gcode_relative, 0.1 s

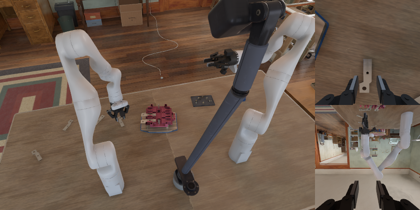R 428 -272 366, 1 100 -1, -100 1 0, 33. L 447 248 58, -3 -1 -100, -23 97 0, 34. Camera -408 223 989, 68 -17 -71, -25 -97 -1

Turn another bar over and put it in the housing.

T2 G91 G1 X0.6 Y0.2 Z-6.7
